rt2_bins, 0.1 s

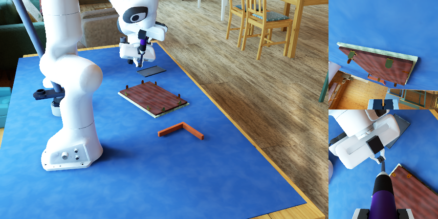R 421 87 278, 0 51 -86, 84 -46 -27, 31. L 415 205 99, -9 -72 -69, 94 17 -30, 2. Camera 60 -1442 758, 25 84 -49, 96 -29 -2

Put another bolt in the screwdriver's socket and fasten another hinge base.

0 128 128 128 128 128 128 254 128 127 129 128 128 128 255
